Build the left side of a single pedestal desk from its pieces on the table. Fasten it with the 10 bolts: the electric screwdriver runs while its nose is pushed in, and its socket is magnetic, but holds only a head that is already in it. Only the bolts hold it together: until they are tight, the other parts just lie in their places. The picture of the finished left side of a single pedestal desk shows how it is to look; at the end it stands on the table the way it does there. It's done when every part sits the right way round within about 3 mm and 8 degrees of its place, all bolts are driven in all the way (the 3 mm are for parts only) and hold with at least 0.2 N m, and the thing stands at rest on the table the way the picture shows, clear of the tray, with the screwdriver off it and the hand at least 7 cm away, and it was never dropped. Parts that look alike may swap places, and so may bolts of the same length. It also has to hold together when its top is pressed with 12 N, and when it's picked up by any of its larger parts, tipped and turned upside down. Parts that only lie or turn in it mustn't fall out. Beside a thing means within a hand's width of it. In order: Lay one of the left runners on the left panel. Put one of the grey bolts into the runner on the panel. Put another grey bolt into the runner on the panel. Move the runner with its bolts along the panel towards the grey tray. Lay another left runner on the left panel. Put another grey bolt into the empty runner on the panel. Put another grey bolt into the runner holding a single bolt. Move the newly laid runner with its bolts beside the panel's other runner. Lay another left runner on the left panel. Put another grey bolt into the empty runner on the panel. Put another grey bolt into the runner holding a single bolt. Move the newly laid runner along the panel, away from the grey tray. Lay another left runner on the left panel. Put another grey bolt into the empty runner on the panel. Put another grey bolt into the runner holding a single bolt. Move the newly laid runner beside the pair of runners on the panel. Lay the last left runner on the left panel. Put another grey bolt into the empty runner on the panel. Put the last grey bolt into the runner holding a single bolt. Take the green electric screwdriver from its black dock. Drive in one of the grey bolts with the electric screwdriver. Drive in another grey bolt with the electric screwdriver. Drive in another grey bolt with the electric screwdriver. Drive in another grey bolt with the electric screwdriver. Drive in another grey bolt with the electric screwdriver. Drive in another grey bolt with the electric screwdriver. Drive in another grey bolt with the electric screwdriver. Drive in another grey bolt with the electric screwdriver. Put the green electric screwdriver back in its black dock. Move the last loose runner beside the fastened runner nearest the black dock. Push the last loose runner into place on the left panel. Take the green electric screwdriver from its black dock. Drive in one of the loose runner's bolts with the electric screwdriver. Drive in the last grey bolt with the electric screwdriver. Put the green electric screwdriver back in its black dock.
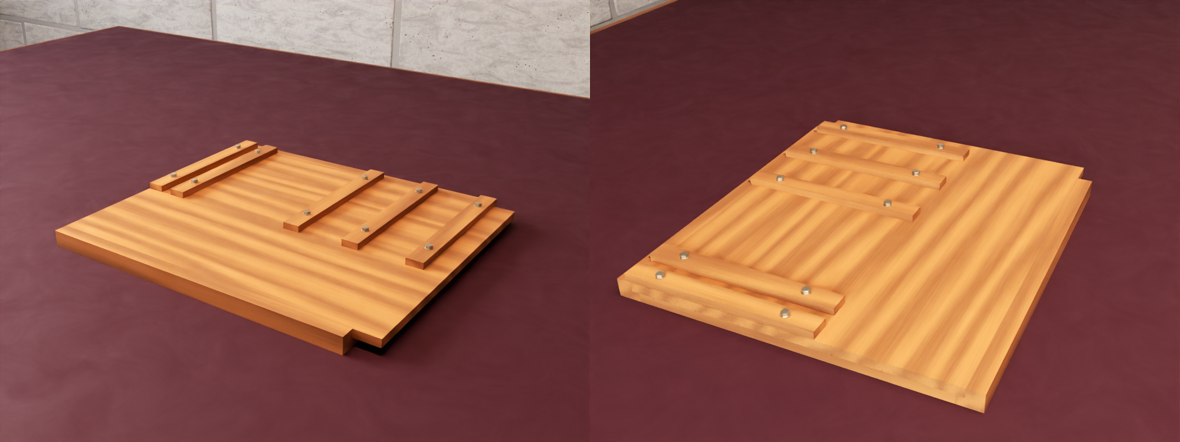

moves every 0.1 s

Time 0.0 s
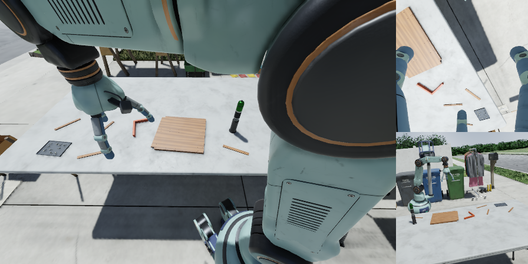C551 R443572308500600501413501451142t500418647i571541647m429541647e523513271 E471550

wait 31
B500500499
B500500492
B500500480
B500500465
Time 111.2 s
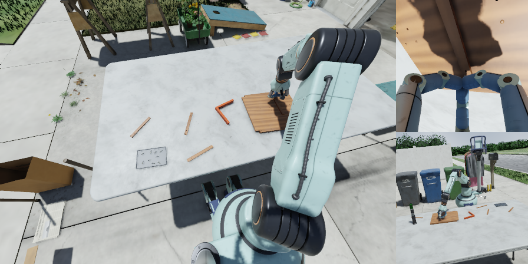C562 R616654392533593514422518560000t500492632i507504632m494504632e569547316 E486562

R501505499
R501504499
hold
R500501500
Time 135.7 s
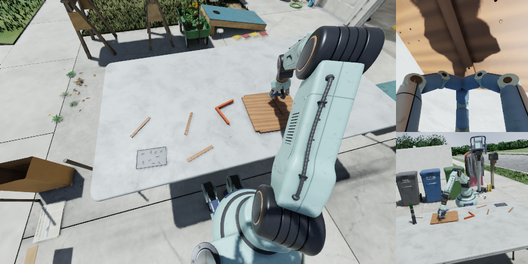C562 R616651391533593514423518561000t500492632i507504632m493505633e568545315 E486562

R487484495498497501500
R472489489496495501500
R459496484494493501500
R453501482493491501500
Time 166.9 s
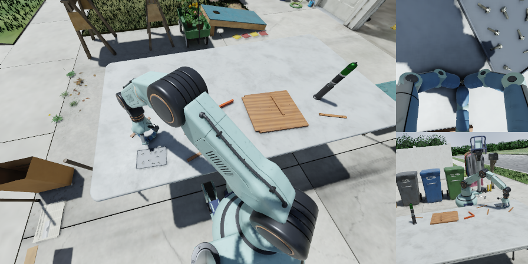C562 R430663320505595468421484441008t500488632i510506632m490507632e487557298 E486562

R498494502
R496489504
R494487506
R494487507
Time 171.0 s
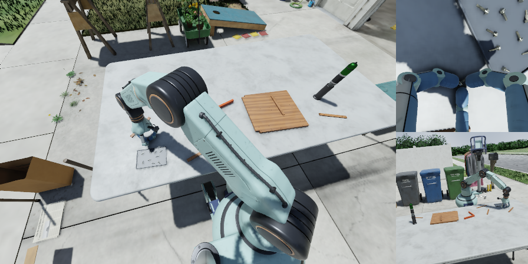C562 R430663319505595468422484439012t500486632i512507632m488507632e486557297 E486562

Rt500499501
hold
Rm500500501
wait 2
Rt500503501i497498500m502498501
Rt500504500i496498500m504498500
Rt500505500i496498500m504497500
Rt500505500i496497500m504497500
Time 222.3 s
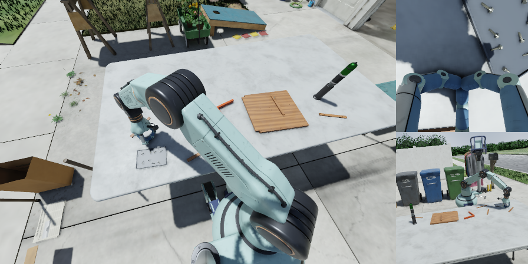C562 R429664320507595468426484435001t500491632i506503631m492505632e485558297 E486562

Rm504496496
hold
Rt500503497
hold
R500500500i500500501
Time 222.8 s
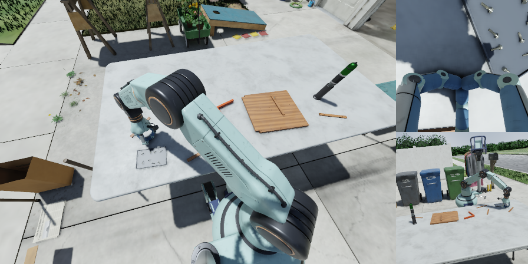C562 R429664320507595468426484435001t500491632i506503631m492505632e485558297 E486562

R500499500
R500497500
R500495498503500500500
R501493496508501501500
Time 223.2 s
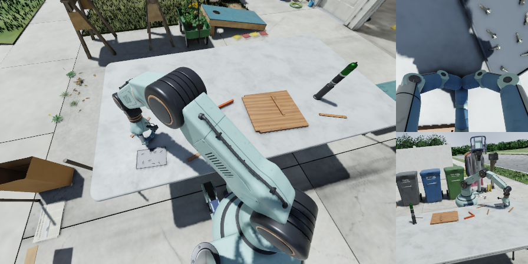C562 R429662319507596471426486435000t500492631i507504633m493504631e486556296 E486562

R502493493514502502500i498499499
R503495491521502503500t500502499i496498496m504499498
R503497489526502504500
R499500502495500499500i496498497
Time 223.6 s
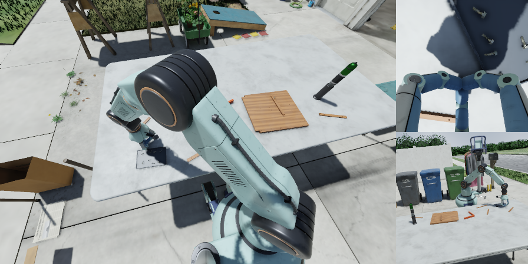C562 R430660317502600497424500435000t500492631i506503632m493504631e489543288 E486562

R498501507
hold
hold
hold
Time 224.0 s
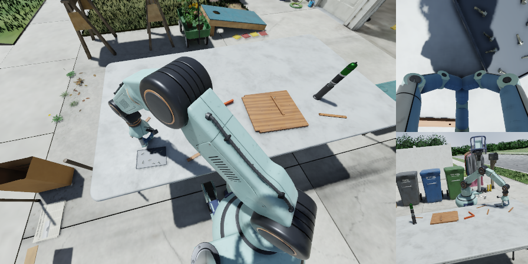C562 R430661318505599484425493435000t500492631i506503632m493504631e488548292 E486562

hold
hold
hold
hold
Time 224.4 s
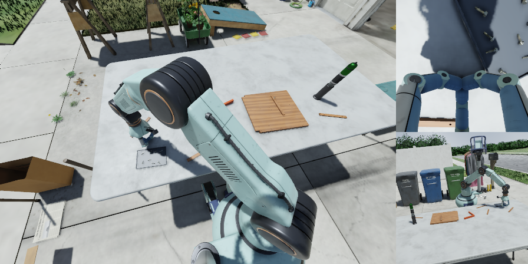C562 R430661318505599484425493435000t500493631i506503631m494504631e488548292 E486562

Rt500505498i492496494m507496495
Rt500508495i488493490m511493491
Ri489494491m510494492
Rt500503498i495497495m505497496
Rt500498501i502501500m499501500
Rt500495502i504502501m496502502
hold
Ri502501501m498501501
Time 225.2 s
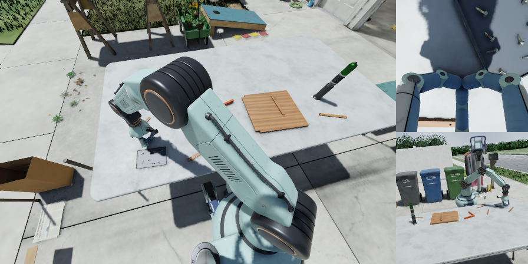C562 R430661318505599484425493435004t500489632i509505632m491505632e488548292 E486562

Rt500497500i503502500m497502500
Rt500498500
Ri502501500
hold
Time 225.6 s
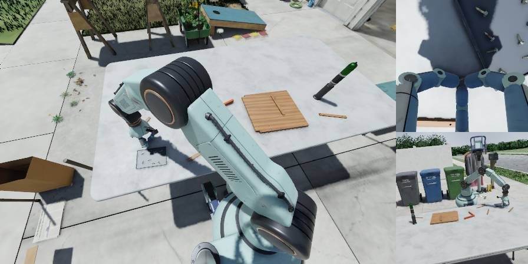C562 R430661318505599484425493435010t500487632i511507632m488507632e488548292 E486562

R498498502498500500500t500499500i501501500
R496493506494501500500m499500500
R494491509491503499500
R492494511489503499500
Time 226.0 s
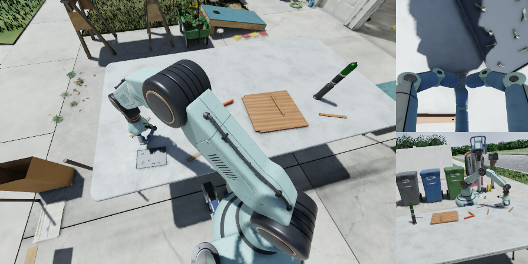C562 R428658320505597476423489437012t500486632i512507632m488507632e487552294 E486562

R493497509490502500500
R497499505
hold
hold
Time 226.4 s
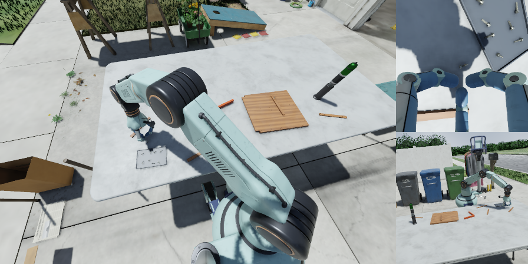C562 R427657322505595468422483440012t500486632i512507632m487507632e486557297 E486562

hold
hold
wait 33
R501502499499505499500
R504505496498512499500
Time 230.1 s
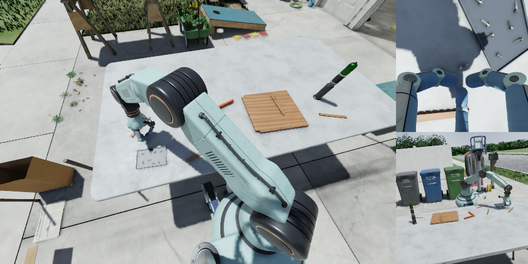C562 R427658322504594467420483442012t500486632i512507632m487507632e486557298 E486562

R506509494498518500500
R508511493497521500500
R506511494497517500500
R503510497498509500500
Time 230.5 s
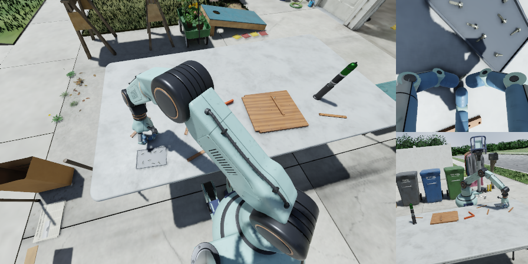C562 R429662319495593464407482467012t500486632i512507632m487507632e489554299 E486562

R501507499
hold
R500502500500500500500t500499501
hold
Rm499500501
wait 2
Rm499500502
Rt500504501i496497500m503498501
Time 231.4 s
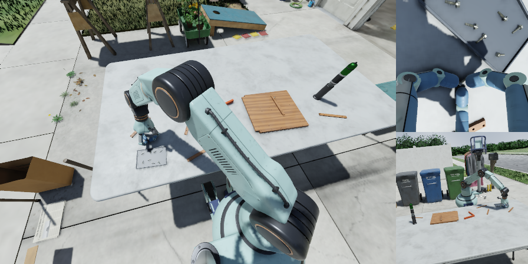C562 R430663319494593463406482470012t500486632i512507632m488507632e490555299 E486562

hold
Rt500504500m504497500
Rt500505500i496498500m504497500
Ri496498500m504497500
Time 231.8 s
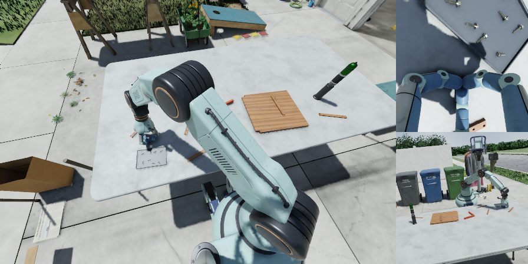C562 R430663319494593463406482470001t500492633i508504633m492505632e490555299 E486562

Rt500499500i496498500m499500500
Rt500501498i498499498m502498498
Rt500503497i496498496m505497496
Rm505497497
R500502500m505497497
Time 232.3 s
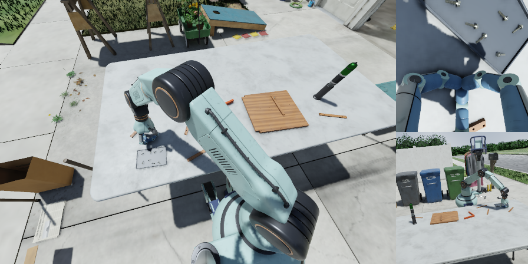C562 R430664319494593463406482470000t500492632i506504631m492505632e490555299 E486562

Rt500504497i496498497m505496496
Rt500505497i495497497m506496496
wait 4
Ri496497498
hold
hold
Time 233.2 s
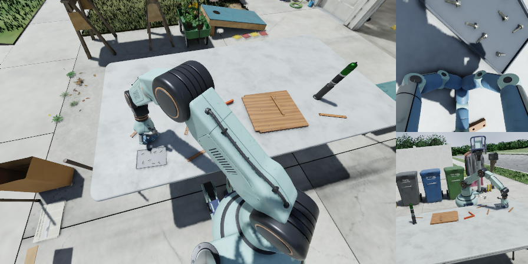C562 R430664319494593463406482470000t500492632i507504631m493505632e490555299 E486562

hold
Rm506496495
Ri496498498m505496496
R500500499t500504497i497498499
R500499499
R500497500
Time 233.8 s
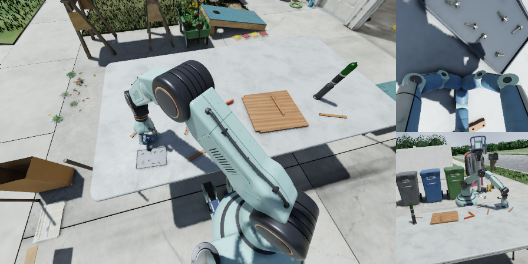C562 R430663319494593463407482470000t500492632i506504632m492504633e490554299 E486562

R500495499502499500500i497499499m505497496
R501493497508497501500
R502493494516494502500
R502495491522491501500t500503498
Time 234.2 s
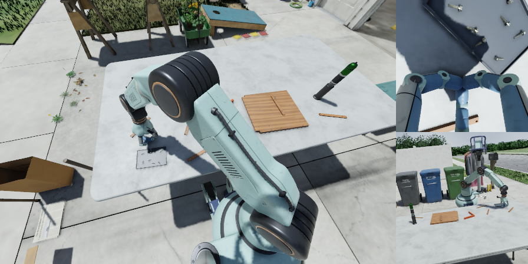C562 R430661318494598479409486461000t500493632i507504633m493504632e491548295 E486562

R503497490527489500500i497498497m504497497
R503497490528489499500
R502497489527489499500
R502499488526490498500m504498497
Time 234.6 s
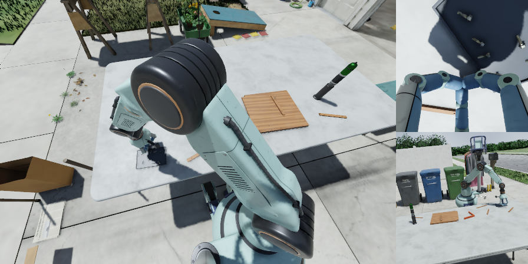C562 R431660314495598518418506444000t500493632i507504633m493504632e492536283 E486562

R501500489521492497500
R500502491512495498500
R501504493503498499500i496498497
R502502494497500499500
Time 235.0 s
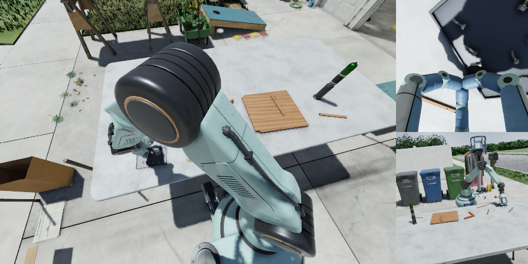C562 R432660310495595531422516440000t500493632i507504633m493504632e490535277 E486562

R501500495495500499500
R500499495495500499500
R500499497496500499500
R500498500499500500500t500502499
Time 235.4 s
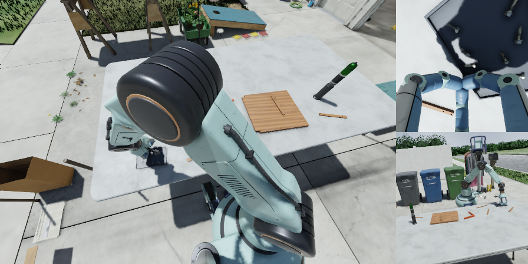C562 R432660309496597525422513439000t500493632i507504633m493504632e490535277 E486562

R500497503503500501500
R499495506508500501500
R499495506509500501500
R499497503505500501500
